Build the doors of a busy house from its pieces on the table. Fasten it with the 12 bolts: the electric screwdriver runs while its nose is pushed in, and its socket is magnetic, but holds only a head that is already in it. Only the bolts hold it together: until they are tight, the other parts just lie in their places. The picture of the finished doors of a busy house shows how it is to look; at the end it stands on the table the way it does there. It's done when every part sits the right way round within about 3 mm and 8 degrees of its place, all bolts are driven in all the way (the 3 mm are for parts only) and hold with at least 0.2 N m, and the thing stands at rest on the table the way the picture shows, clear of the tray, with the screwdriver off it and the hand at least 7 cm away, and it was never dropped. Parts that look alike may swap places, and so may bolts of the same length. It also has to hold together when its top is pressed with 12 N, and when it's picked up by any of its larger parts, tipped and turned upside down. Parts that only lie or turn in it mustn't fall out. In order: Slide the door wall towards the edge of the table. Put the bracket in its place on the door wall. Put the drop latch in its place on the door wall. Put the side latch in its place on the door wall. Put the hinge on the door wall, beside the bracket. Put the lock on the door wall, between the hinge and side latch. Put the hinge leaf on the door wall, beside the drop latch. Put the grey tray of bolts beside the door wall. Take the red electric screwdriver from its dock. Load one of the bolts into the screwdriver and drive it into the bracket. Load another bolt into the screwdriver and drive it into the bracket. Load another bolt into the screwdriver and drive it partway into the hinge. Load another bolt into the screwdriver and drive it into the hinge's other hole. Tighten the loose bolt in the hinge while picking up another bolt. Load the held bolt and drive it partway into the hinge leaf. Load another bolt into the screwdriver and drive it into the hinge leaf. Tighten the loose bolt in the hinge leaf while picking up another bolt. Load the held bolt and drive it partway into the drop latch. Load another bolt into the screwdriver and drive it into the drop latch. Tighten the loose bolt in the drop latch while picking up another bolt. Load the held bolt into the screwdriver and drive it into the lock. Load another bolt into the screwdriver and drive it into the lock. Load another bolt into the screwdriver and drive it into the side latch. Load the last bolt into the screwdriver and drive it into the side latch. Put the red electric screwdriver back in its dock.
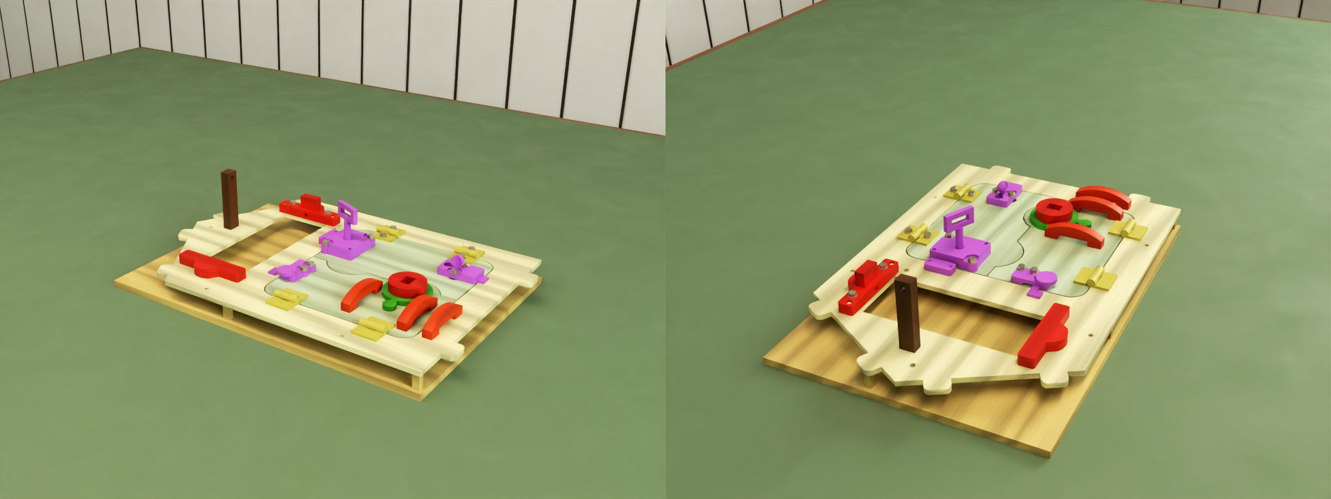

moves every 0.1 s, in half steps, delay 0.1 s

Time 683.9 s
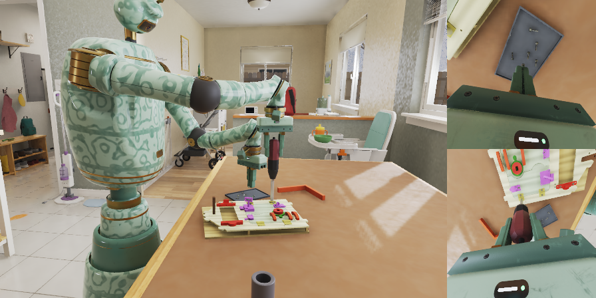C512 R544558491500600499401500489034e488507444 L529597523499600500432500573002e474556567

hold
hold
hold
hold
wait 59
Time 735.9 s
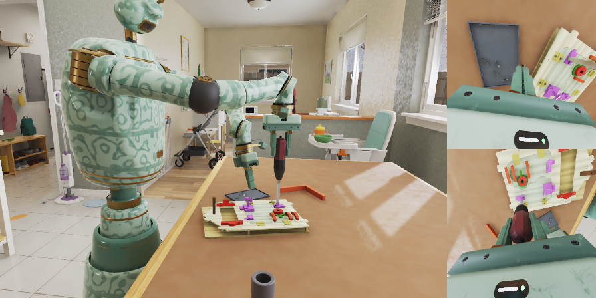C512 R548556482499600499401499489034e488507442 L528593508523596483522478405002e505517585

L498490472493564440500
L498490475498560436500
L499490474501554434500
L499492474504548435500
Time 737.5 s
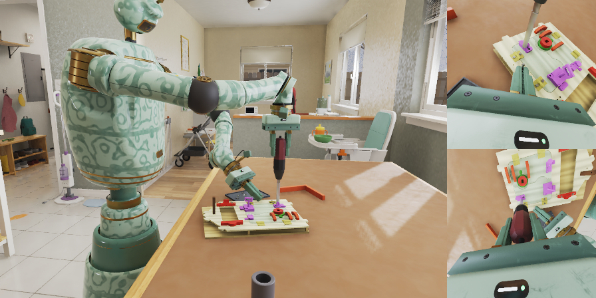C512 R547556482500600499401500489034e488508441 L534598492564556447436500423002e498531584

hold
hold
hold
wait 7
R500496500
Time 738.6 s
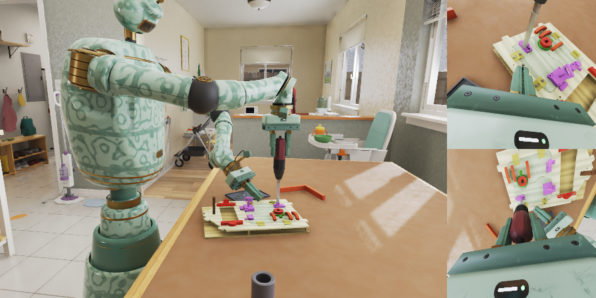C512 R547556482500600499401500489034e488508441 L534598492564556447436500423002e498531584

R500492500
R502482499
R502470499
R503456498
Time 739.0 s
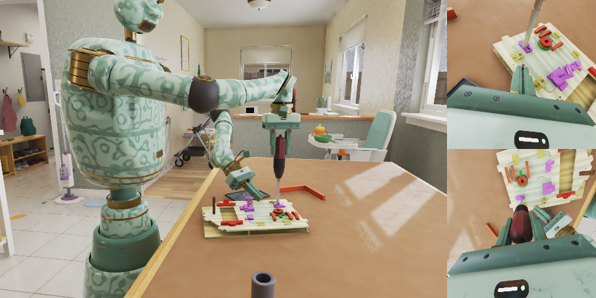C512 R547554482499600499401499489034e488507441 L534598492564556447436500423002e498531584

R503444498 L499514503
R502428499 L499510503
R496418501 L499502503
R479424504 L493490504e508484502
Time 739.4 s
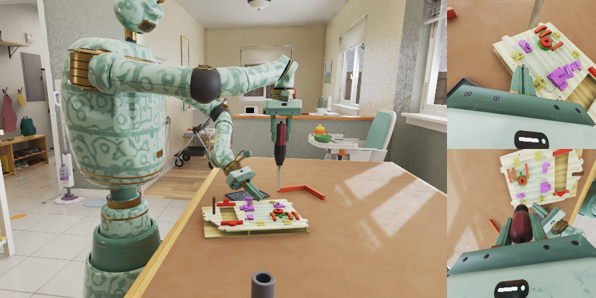C512 R547540482499600499401499489034e489498440 L534598492563557447436499423002e498531584

R456438510 L487474509
R430458513 L476456514
R410476517498500501500 L466448518499500498500
R412490516 L461446514496494493500
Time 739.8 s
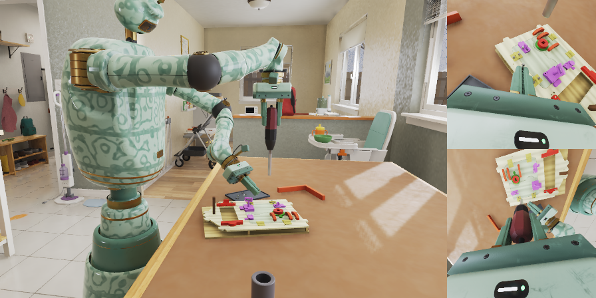C512 R537531484500600499401500489034e488493435 L531592495563558448437499423002e500528587

R427498513 L457450505492488484500
R454506507 L459460489484478470500
R478510503 L460470476478470457500
R491506501 L462476472473464453500
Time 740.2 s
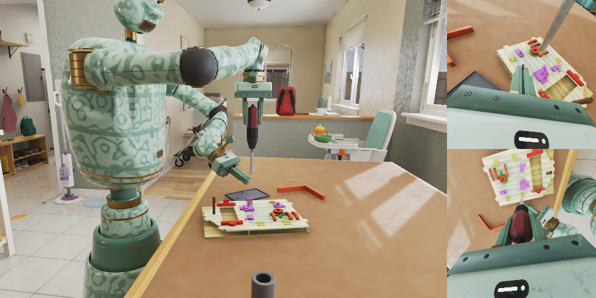C512 R525531486500600498401499489034e485491427 L523583494576544451445502416002e496533589

L466480475472466451500
R497498499 L481484479478474460500
L498490482486482471500e469530451
L513496487493490486500
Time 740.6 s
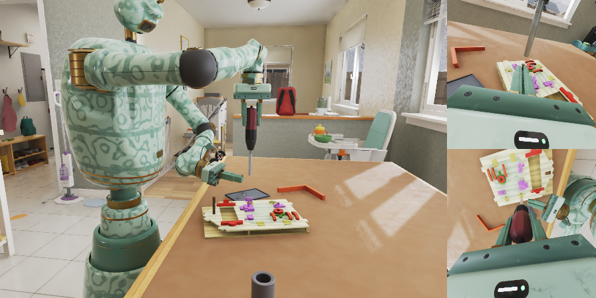C512 R524532486499600498401499489034e485491427 L518579489593511465464501407002e482551578

L518500491
L513500494
hold
hold
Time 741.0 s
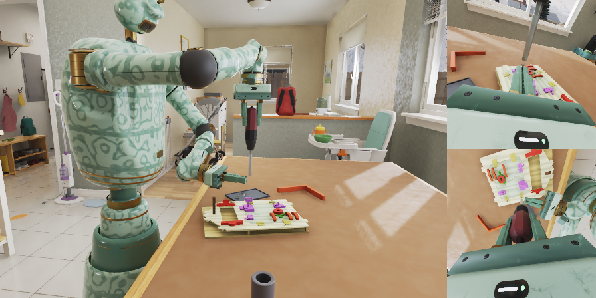C512 R524532486499600498401499489034e485492427 L521579487594507467467500406002e482551573

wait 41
L502498499
L508500497
L511500495
L514500496
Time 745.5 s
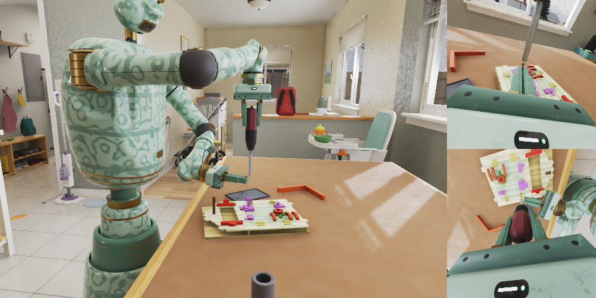C512 R524532486499600498401499489034e485492427 L523579487594507467467500406002e482551572

L511498495
hold
L500494500
L498492501
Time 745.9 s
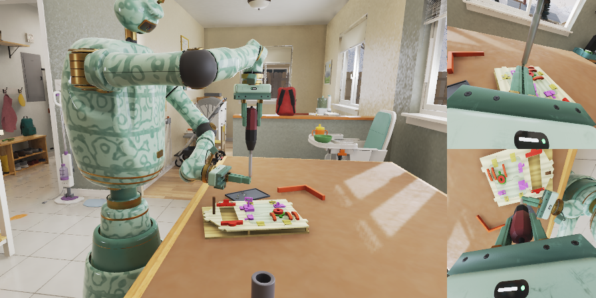C512 R524532486499600498401499489034e485492427 L524579486594507467467500406002e483550571

L498490501
L497488499
L497486499
L497486499
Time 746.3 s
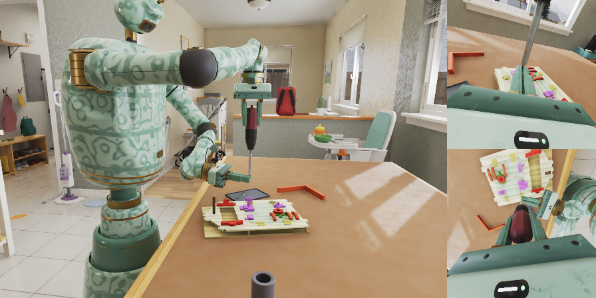C512 R524532486499600498401499489034e485491427 L524578486594508467467500406002e483550572

L498486501
L499486498
L499488498
hold
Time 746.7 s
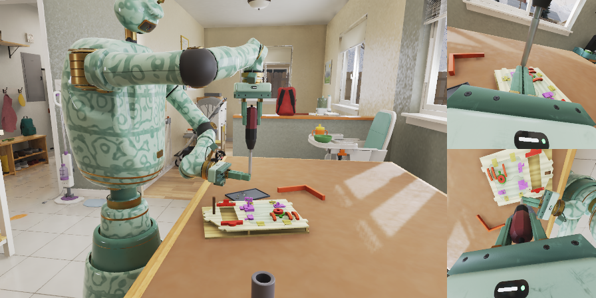C512 R524531486499600498401499489034e485491427 L524577486594508467467500406001e484550572

hold
hold
hold
hold
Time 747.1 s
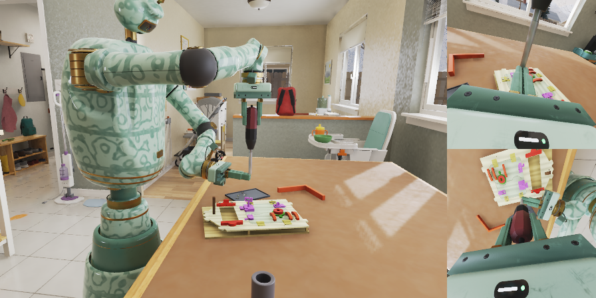C512 R524531486499600498401499489034e485491427 L524576486594507467467500406001e484550572

hold
hold
hold
hold
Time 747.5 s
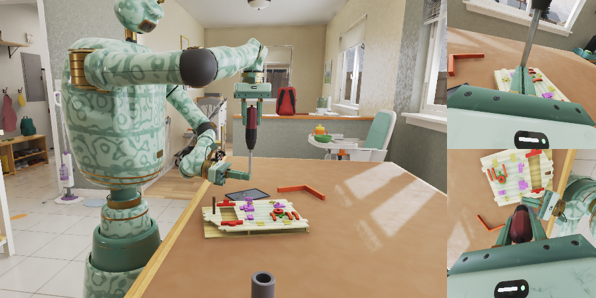C512 R524531486499600498401499489034e485491427 L524576486594507467467500406002e484550572

hold
hold
hold
hold
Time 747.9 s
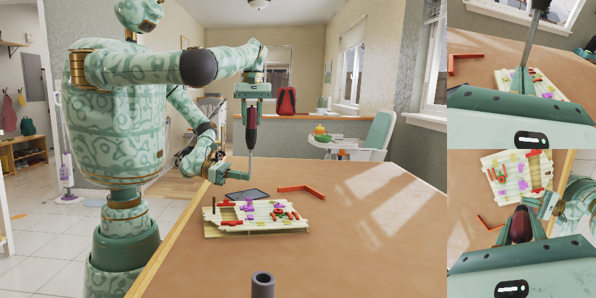C512 R524531486499600498401499489034e485491427 L524576486594507467467500406002e484550572

hold
hold
hold
hold
